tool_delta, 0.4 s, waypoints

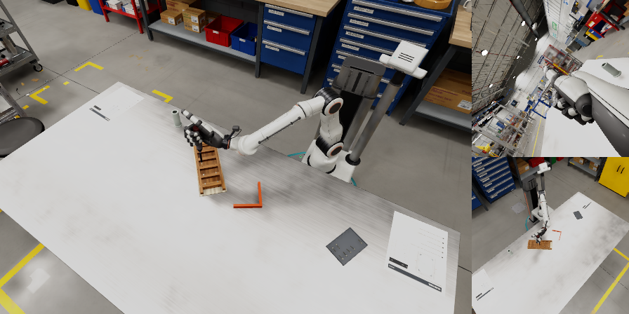R -244 803 746, -88 -9 -47, -47 -5 88, 0, tips 92 136 113, 31 53 87, 8 50 79, -17 52 69, -40 57 89. Base. Camera 1847, 0 78 63, 100 0 0

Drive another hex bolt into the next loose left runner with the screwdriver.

R485498502501497499500t499501500i500504496m500504500r500501498l501501499 B500500500
